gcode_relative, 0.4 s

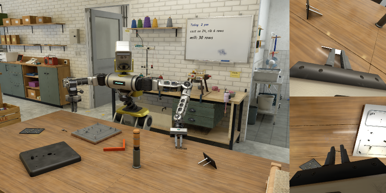R 372 -239 141, 1 0 -100, -18 98 0, 17. L 288 590 15, 75 33 -57, 41 -91 0, 17. Base. Camera 1572 1086 666, -84 -49 -24, -50 86 0

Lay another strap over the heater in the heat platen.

T1 G91 G1 X-0.1 Y-4.0 Z0.0
T2 G91 G1 X0.0 Y0.1 Z4.0 A0.0 B0.0 C0.0 S0.2
